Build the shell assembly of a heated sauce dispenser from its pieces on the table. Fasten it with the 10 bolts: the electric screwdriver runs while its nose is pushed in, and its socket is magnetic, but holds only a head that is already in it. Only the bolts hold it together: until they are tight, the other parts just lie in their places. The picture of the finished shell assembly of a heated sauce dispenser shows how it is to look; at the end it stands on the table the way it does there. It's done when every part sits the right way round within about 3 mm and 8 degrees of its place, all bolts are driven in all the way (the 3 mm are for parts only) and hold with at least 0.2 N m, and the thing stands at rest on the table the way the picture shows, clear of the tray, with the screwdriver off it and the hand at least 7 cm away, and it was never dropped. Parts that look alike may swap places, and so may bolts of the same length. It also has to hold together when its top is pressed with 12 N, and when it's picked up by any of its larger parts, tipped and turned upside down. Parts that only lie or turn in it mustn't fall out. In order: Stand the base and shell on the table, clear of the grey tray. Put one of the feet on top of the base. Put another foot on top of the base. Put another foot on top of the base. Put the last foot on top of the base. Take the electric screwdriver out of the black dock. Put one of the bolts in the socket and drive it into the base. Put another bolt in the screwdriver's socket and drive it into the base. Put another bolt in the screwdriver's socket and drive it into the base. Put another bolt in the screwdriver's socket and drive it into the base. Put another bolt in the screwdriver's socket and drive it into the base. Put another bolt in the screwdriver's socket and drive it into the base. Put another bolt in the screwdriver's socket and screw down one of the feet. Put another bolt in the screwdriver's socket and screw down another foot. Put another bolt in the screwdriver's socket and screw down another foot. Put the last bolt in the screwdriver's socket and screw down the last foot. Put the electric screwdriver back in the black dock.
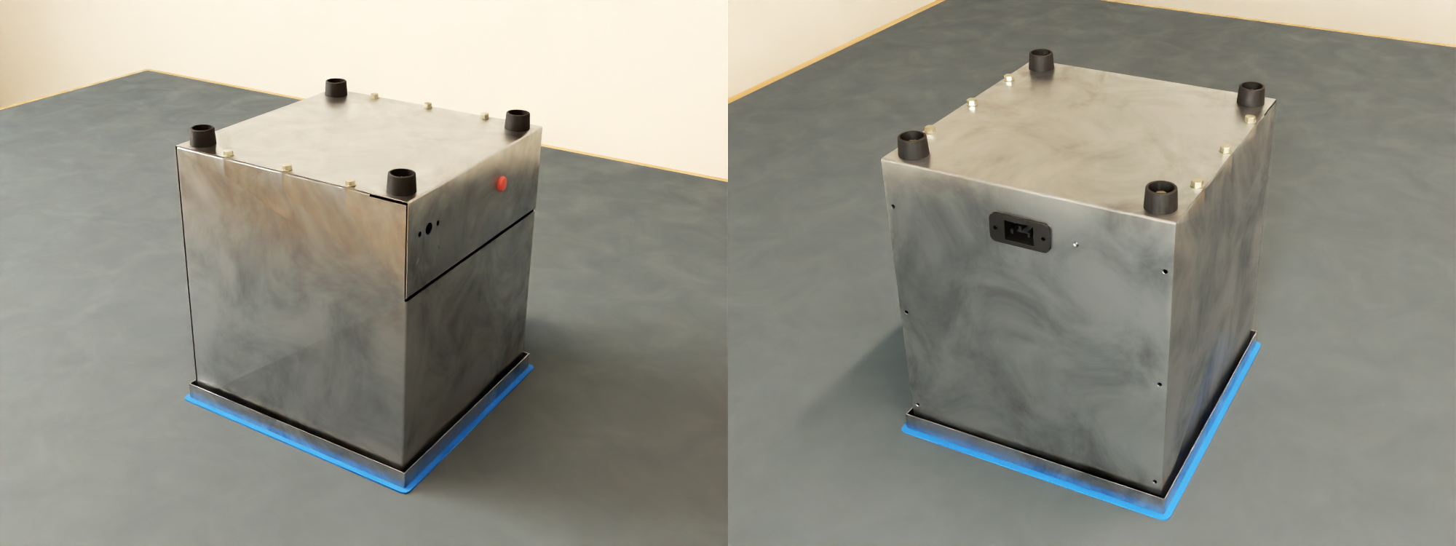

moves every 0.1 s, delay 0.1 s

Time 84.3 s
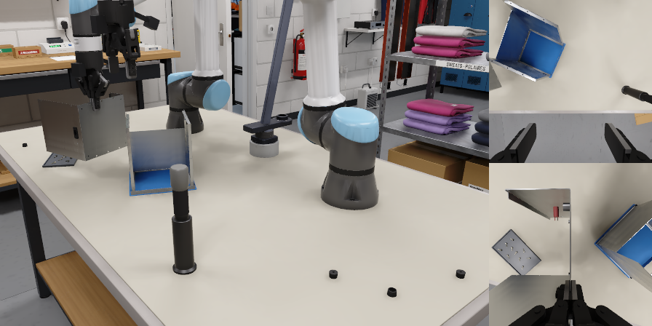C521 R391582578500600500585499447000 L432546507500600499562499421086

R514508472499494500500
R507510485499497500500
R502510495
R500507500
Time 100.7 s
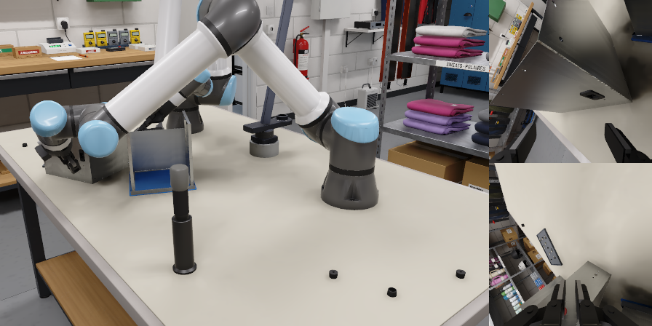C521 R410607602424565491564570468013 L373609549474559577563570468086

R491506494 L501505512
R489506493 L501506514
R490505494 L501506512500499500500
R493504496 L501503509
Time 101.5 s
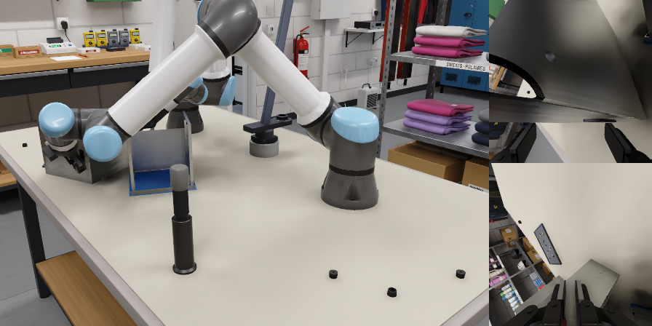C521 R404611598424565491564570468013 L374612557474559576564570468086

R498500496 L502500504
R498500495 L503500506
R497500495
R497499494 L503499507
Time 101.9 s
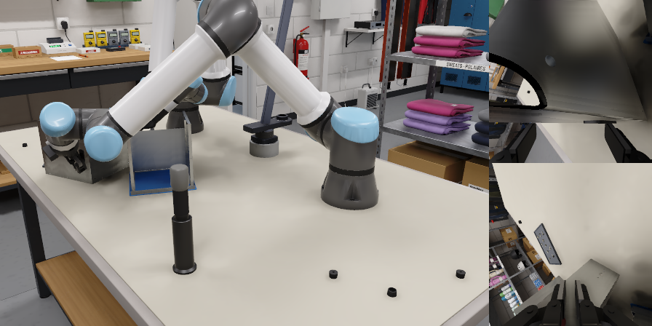C521 R404611598424565492564570468013 L374612557473559576564570468086

R497494495 L503495508
R497488495 L503489508
R497483495498498500500 L503484507
R497478494497498499500 L504480507500500497500
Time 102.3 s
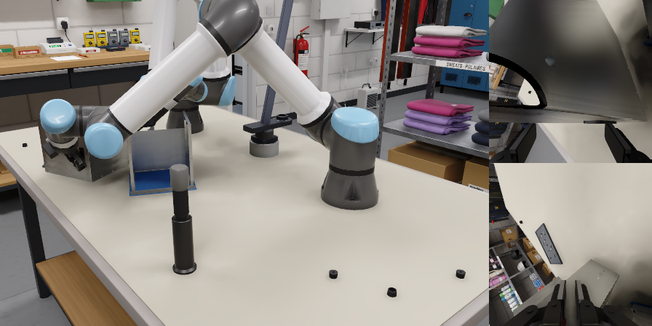C521 R404609598424565492564570468013 L374610557473559576563570468086

R497470495496498498500 L505473507499499495500
R497463495496497497500 L506466507499499495500
R497461495495496496500 L507463506499499494500
R496461495495496496500 L506462506499499494500
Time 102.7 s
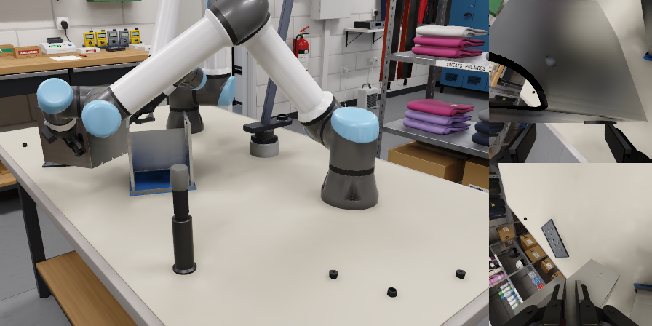C521 R404597598427568488567567469013 L375599556474562574567567467086

R496460495495496496500 L506462507499499494500
R497460495495497495500 L507462507499498494500
R498459495494496495500 L508462506499498493500
R498461494494495494500 L509464504499498492500
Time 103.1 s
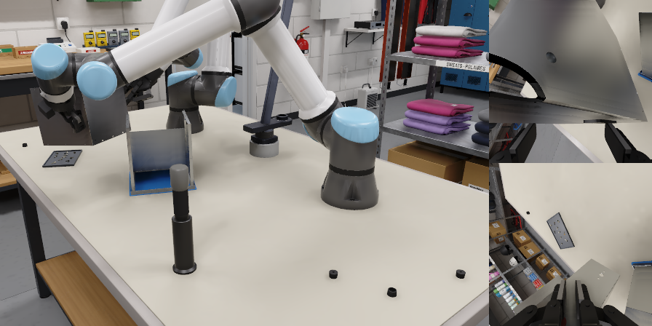C521 R404581598433572482573560469013 L377583555477566571573560468086

R499464491493494492500 L512467501498497490500
R500469489492493490500 L515472497498496488500
R501476487492493489500 L517479495498495486500
R502483486492493488500 L518486494498495485500
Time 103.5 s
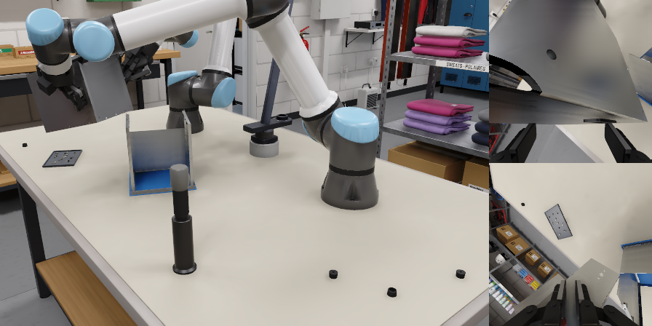C521 R405566596444578471582548471013 L381569552482572567582549470086

R502490485491492488500 L519492494498495486500
R503495484491492488500 L519496493498494486500
R503498483492493487500 L519500493498494486500
R504499482492493487500 L519501492498495486500
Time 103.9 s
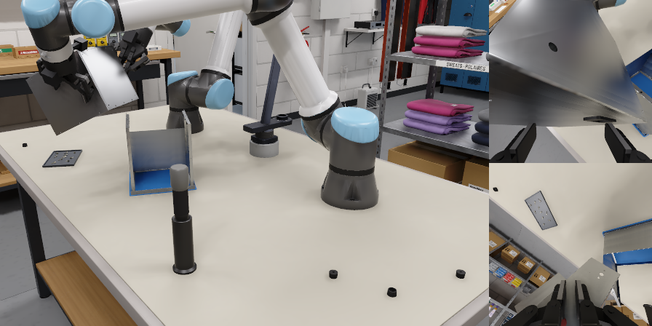C521 R407561592463583459593530476013 L388565545492577563592530476086

R503500482492493488500 L519501492498494485500
R503501483493493488500 L519501493499494485500
R504502483493493487500 L519502494499494486500
R504501482493493487500 L519502494499493486500
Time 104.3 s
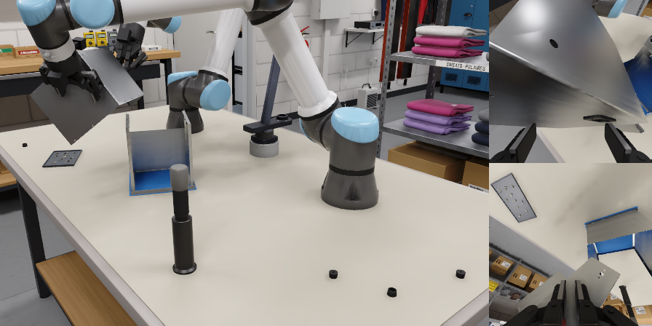C521 R409562587483585449598510484013 L395566538502580560598510484086

R504500481493493487500 L519501494500493485500
R504500481493493487500 L519501494501493485500
R504501481494493486500 L520501494501492485500
R504502481495493487500 L519501495500492486500
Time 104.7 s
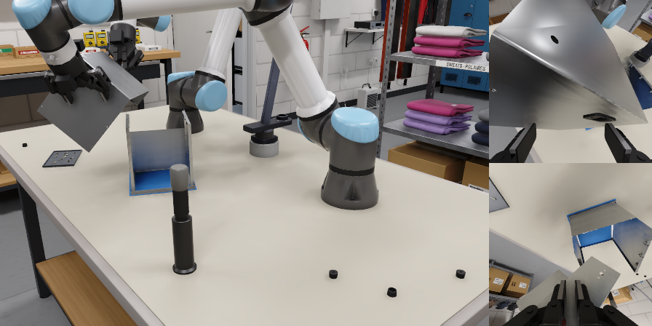C521 R411563581505582443599489494013 L403567532512579560599489494086

R504502480495493487500 L519500495500492486500
R505502481495493486500 L519500496501492486500
R506502482495493486500 L520501498502492486500
R508503484495494486500 L522503500502492486500
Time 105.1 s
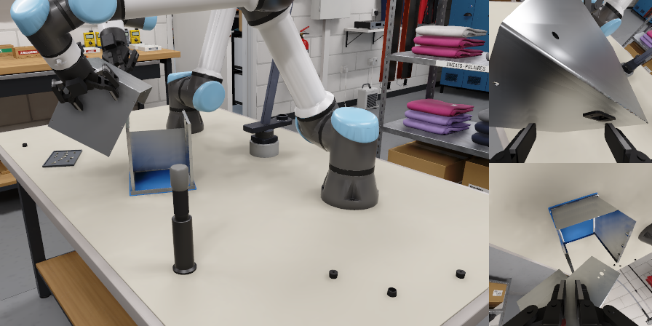C521 R413564576528576441595470506013 L411567526521576561595470506086

R510504486495494486500 L524504502502492486500
R513505489496494486500 L526504506502492486500
R517508494497494486500 L528505510502492487500
R520510498497494487500 L531507515502492487500
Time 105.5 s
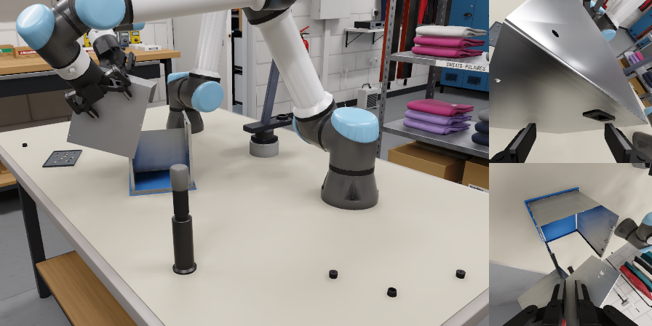C521 R417566573548566442586452516013 L422569523528570566586451516086

R523512504497494488500 L534510521502492488500
R526513509497495488500 L534511526502492489500
R526513510498496489500 L533511527502493490500
R524512509499496491500 L529511525502495492500
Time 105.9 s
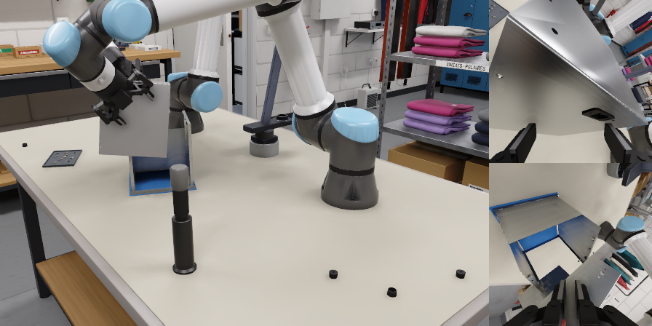C521 R426572577564555446574438525013 L436573528531564571574437524086

R518508505499497494500 L521508521501496494500
R512504500499499496500 L513505517501497496500
R507501497499500498500 L505502512
hold
